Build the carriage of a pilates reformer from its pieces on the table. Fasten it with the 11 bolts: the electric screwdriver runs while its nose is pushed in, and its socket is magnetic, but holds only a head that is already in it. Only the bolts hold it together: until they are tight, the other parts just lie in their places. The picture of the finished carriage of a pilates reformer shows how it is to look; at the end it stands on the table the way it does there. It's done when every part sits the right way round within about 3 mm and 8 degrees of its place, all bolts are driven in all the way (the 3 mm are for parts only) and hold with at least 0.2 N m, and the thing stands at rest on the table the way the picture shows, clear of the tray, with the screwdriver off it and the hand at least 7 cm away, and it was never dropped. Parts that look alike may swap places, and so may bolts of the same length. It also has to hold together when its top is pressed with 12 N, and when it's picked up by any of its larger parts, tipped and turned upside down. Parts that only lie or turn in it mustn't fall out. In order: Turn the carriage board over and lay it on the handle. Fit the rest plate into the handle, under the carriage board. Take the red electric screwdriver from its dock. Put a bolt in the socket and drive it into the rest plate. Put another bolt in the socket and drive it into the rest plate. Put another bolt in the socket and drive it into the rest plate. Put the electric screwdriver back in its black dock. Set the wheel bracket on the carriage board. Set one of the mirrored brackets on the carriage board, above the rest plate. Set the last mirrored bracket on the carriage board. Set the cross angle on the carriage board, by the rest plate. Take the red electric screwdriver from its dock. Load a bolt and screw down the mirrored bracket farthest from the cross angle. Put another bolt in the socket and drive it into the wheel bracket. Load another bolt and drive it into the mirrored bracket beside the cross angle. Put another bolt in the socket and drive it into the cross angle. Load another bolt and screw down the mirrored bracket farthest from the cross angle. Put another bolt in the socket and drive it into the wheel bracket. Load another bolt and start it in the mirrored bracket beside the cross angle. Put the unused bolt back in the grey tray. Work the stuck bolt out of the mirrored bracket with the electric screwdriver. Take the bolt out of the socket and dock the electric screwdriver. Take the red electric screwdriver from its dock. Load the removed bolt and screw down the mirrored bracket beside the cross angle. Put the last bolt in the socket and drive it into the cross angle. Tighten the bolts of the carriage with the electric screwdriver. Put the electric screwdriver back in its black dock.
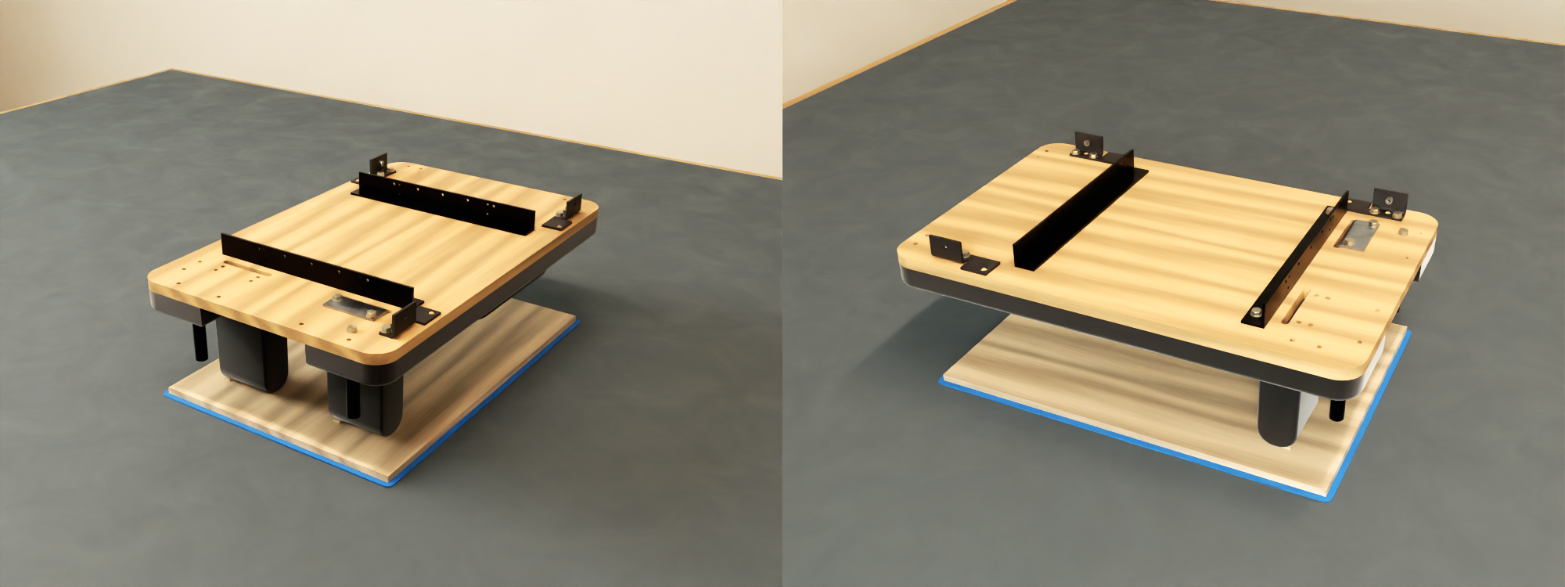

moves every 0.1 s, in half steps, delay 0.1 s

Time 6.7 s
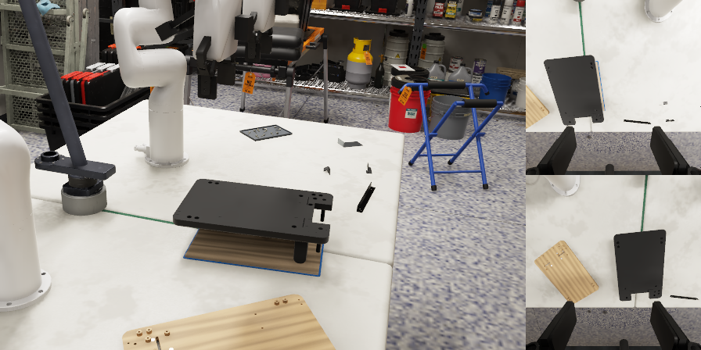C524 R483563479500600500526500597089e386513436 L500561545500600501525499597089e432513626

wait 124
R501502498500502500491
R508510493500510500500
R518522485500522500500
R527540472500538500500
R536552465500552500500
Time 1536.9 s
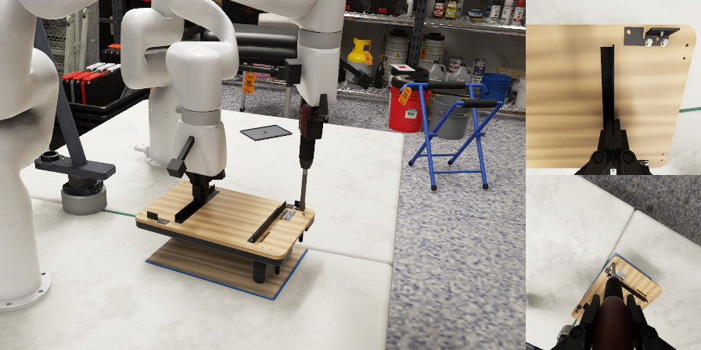C524 R525583493500600508522508403034e424517453 L473624501499600500408500538001e448515591

hold
hold
hold
hold
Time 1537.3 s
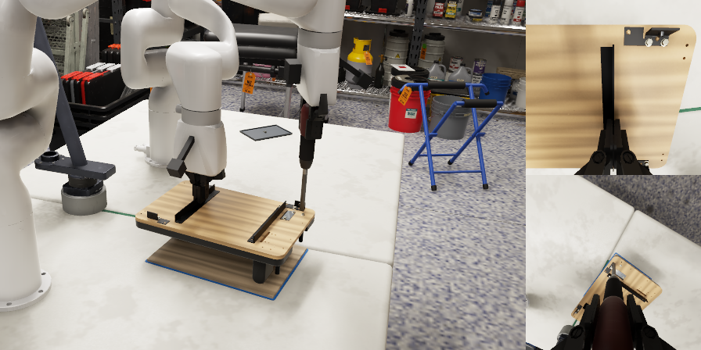C524 R525583493500600508522508403034e424517453 L473624501499600500408500538001e448515591

hold
hold
hold
hold
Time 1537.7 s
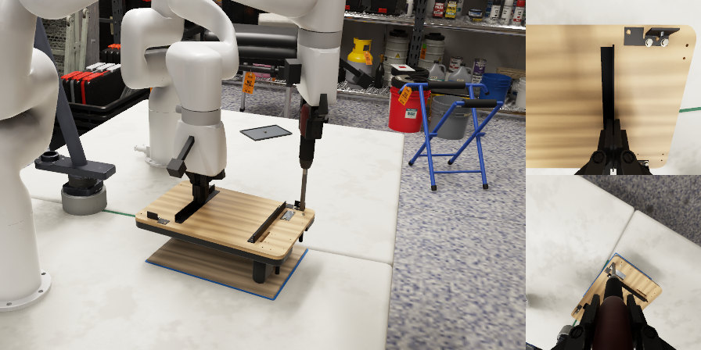C524 R525583493500600508522508403034e424517453 L473624501499600500408500538001e448515591

hold
hold
hold
hold
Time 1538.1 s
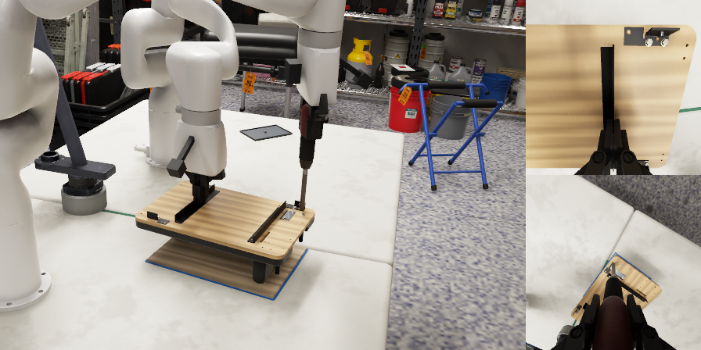C524 R525583493500600508522508403034e424517453 L473624501499600500408500538001e448515591

hold
hold
hold
hold
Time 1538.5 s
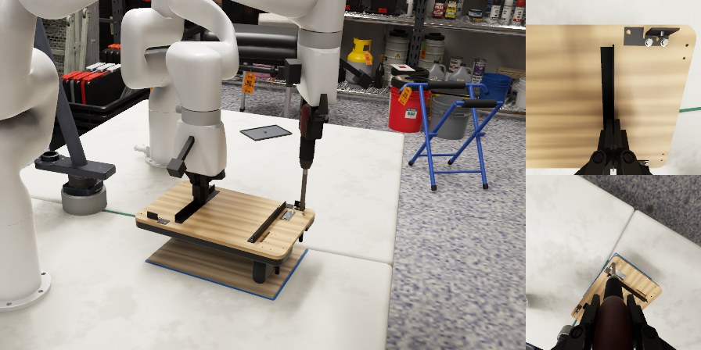C524 R525583493500600508522508403034e424517453 L473624501499600500408500538001e448515591

hold
hold
hold
hold
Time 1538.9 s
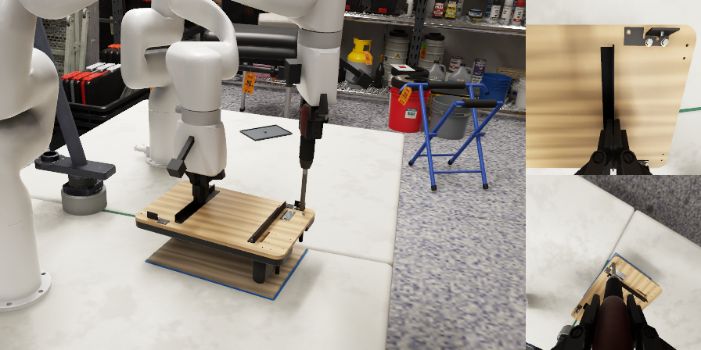C524 R525583493500600508522508403034e424517453 L473624501499600500408500538001e448515591

hold
hold
hold
hold
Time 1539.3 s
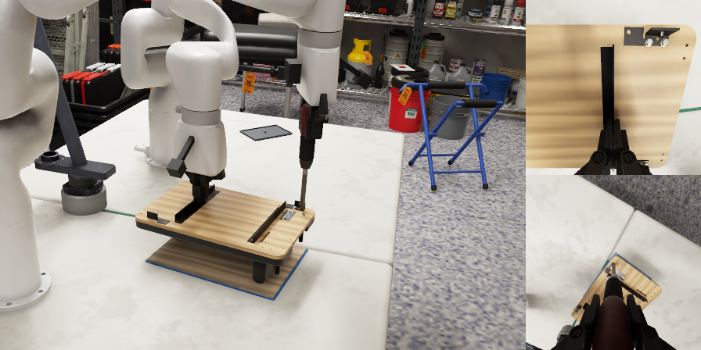C524 R525583493500600508522508403034e424517453 L473624501499600500408500538001e448515591

hold
hold
hold
hold
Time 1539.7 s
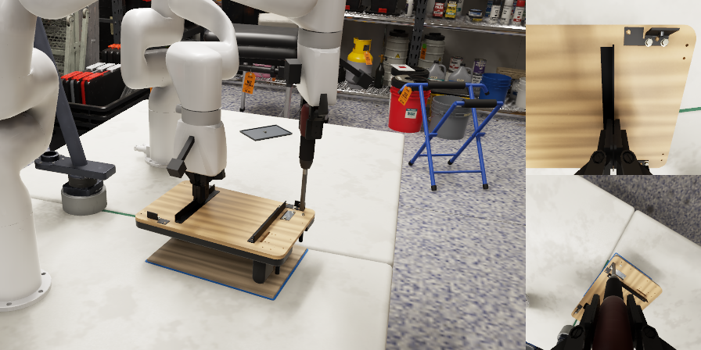C524 R525583493500600508522508403034e424517453 L473624501499600500408500538001e448515591

hold
hold
hold
hold
